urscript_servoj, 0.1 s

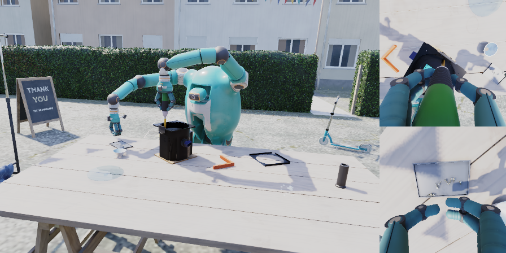R joints 76 53 -80 60 93 -74 -60, 564 -331 77, -1 0 -100, 13 99 0, 10, tips 0 -14 130, 12 13 131, -12 13 131. L joints 121 37 -104 79 -58 77 -10, 491 45 303, 0 3 -100, 39 -92 -2, 26, tips 0 21 144, 12 -23 146, -12 -22 146. Torso joints 489. Base. Camera 1515 1065 587, -75 -61 -26, -64 77 3
servoj([1.3302, 0.9210, -1.3999, 1.0506, 1.6230, -1.2851, -1.0508]) # right
rq_move(236) # right
set_thumb([0.000, -0.014, 0.130]) # right
set_index([0.012, 0.013, 0.131]) # right
set_middle([-0.012, 0.013, 0.131]) # right
servoj([2.1144, 0.6539, -1.8108, 1.3782, -1.0092, 1.3498, -0.1771]) # left
rq_move(202) # left
set_thumb([0.000, 0.021, 0.144]) # left
set_index([0.012, -0.023, 0.146]) # left
set_middle([-0.012, -0.022, 0.146]) # left
set_torso([0.489])
set_base([0.000, 0.000, 0.0000])

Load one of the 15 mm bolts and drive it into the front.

servoj([1.3303, 0.9188, -1.4000, 1.0467, 1.6234, -1.2856, -1.0527]) # right
rq_move(235) # right
servoj([2.1067, 0.6527, -1.8142, 1.3835, -1.0150, 1.3414, -0.1739]) # left
rq_move(232) # left
set_thumb([0.000, 0.001, 0.136]) # left
set_index([0.012, -0.005, 0.140]) # left
set_middle([-0.012, -0.007, 0.141]) # left
